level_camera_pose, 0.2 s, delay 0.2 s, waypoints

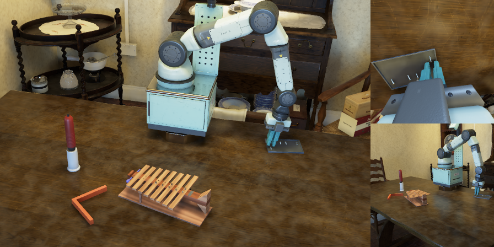R 396 1046 1619, -14 99 0, -99 -14 -1, 11. Camera 1072, 2 51 86, 100 -4 0
R599761655486599500401486499011

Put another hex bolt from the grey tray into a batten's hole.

R599762655
